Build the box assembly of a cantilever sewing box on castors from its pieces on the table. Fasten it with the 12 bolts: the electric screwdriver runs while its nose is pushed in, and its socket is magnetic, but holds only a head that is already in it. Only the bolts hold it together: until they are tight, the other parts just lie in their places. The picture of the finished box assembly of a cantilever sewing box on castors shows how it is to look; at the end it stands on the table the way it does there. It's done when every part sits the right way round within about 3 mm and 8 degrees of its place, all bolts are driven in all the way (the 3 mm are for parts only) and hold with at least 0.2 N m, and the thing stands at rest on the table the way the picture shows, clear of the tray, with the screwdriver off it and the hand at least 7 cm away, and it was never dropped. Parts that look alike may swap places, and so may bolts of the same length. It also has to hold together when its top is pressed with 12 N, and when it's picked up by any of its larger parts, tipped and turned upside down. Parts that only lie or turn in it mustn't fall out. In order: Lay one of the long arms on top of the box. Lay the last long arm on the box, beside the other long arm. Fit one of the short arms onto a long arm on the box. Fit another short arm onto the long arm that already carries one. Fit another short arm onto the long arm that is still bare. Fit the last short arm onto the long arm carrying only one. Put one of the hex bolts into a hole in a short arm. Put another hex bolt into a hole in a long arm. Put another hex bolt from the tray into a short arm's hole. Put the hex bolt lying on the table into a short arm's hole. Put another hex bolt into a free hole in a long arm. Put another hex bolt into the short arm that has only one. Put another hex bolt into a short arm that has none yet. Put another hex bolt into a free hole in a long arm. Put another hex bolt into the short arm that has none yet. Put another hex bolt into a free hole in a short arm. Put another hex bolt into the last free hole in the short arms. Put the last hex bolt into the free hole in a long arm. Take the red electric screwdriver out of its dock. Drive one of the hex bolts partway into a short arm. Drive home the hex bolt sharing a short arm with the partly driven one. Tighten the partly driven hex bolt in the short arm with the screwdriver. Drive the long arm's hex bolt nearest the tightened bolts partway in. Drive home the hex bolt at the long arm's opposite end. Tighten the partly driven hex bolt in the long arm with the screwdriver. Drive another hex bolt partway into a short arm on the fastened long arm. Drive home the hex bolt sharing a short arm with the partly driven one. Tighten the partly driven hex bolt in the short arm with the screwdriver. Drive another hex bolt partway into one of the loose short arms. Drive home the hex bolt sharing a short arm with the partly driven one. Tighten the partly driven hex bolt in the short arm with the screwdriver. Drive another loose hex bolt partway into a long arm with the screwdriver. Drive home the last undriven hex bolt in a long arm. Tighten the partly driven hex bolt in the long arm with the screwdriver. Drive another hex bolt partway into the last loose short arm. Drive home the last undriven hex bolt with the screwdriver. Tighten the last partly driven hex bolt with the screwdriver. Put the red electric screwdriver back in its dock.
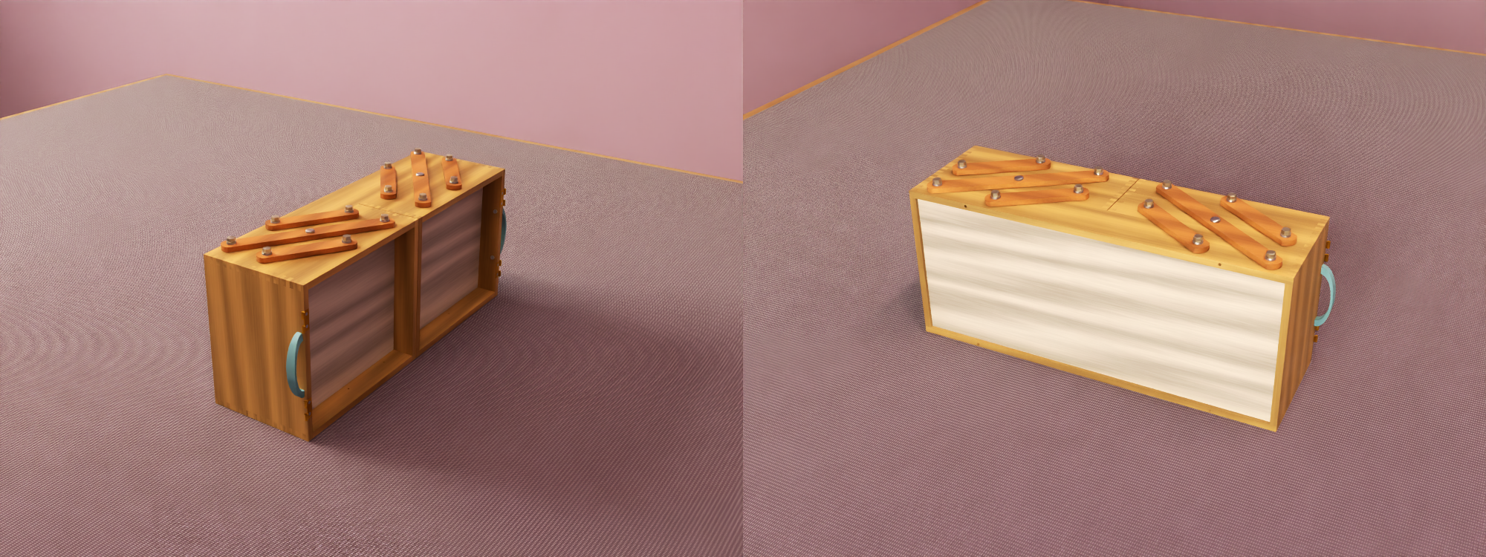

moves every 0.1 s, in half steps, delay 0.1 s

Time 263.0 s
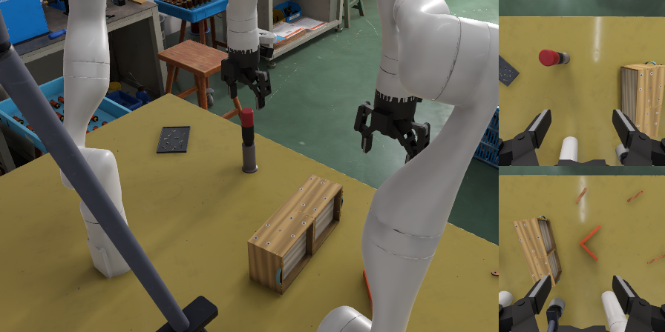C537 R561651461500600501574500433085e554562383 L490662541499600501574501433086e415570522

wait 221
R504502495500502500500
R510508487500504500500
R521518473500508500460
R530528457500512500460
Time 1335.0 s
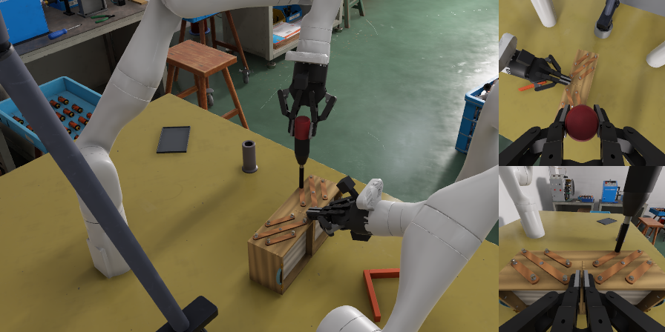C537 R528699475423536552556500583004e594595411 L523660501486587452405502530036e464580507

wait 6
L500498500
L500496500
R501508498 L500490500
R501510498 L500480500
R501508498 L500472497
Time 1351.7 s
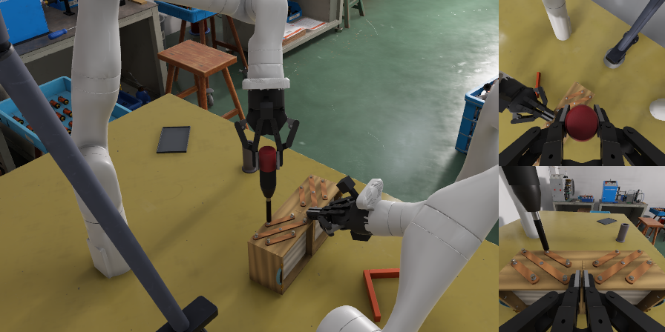C537 R528699475423536552556500583004e594595411 L503658469501587450400501499036e433561487

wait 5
R501506498
R500510497
R500506497
R500510497
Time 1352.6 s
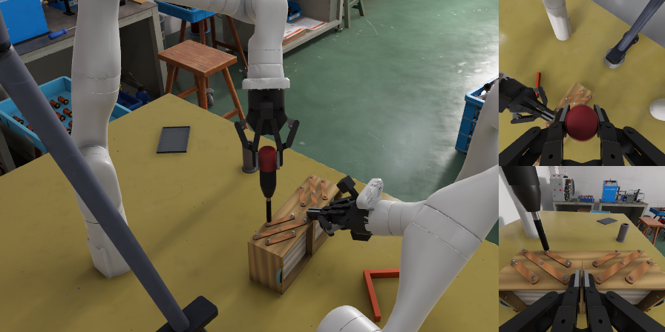C537 R528699475423536552556500583004e594595411 L503658469501587450400501499036e433561487

hold
L497500500
hold
L497498500
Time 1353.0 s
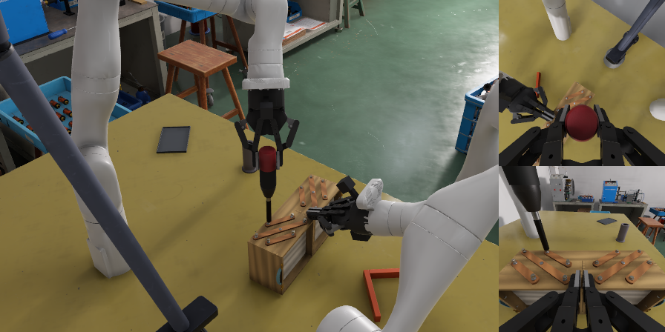C537 R528699475423536552556500583004e594595411 L503658469501587450400501499036e433561487

L497498500
L496498499
hold
L499500502
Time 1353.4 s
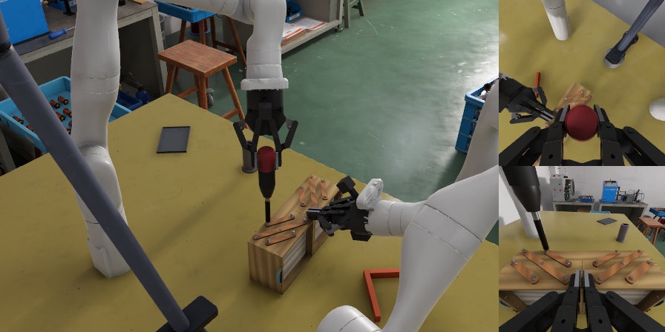C537 R528699475423536552556500583004e594595411 L503658469502587450400501499036e432561486

R501506498
R498510499
R500508497 L500500500
hold
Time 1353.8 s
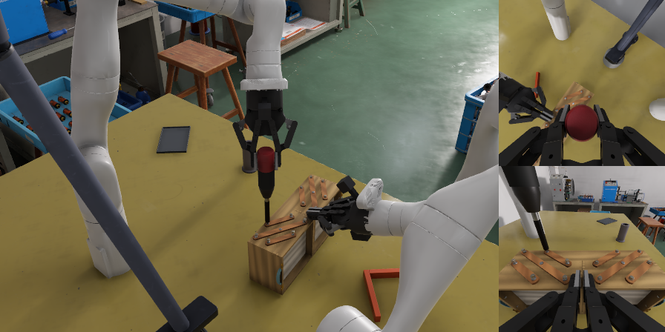C537 R528699475423536552556500583004e594595411 L502658469501586450400501499036e432561487

R500510497
R501506498
R498510499
hold
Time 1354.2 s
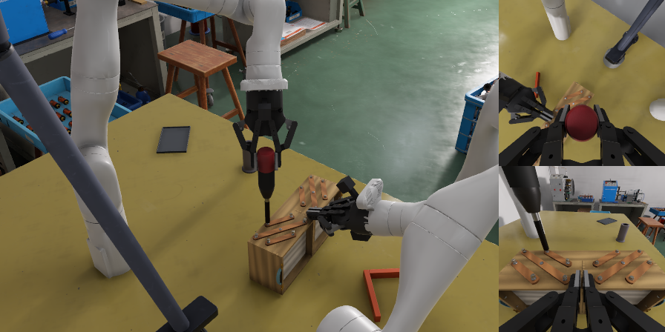C537 R528699475423536552556500583004e594595411 L502659469501586450400501499036e432561486

hold
hold
R500506497
R500510497
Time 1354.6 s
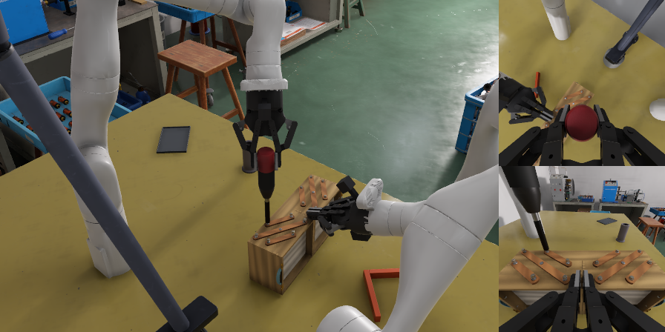C537 R528699475423536552556500583004e594595411 L502659469501586450400501499036e432561486

hold
hold
hold
hold
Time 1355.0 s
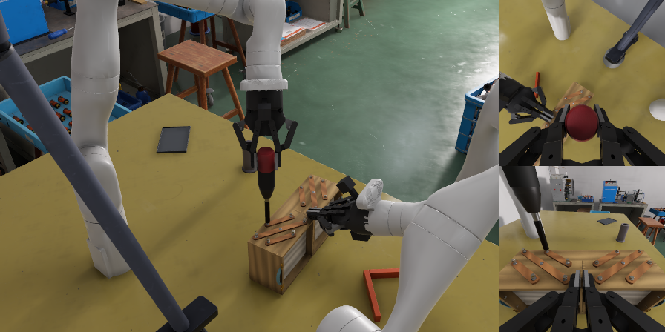C537 R528699475423536552556500583004e594595411 L502659469501586450400501499036e432561486

L500500500
L499506502
L499510502
R501508498
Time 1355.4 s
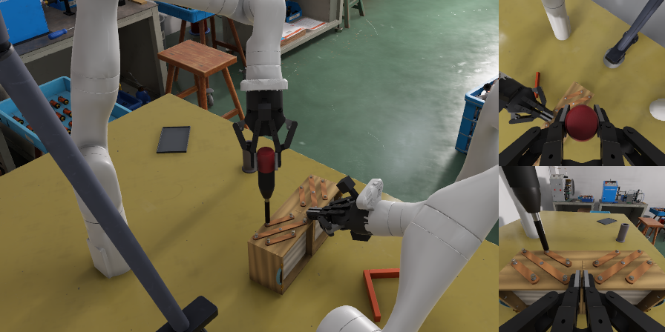C537 R528699475423536552556500583003e594595411 L502659469501586450400501499036e432561486

R500510500
R501508498 L500506500
R498510499
hold
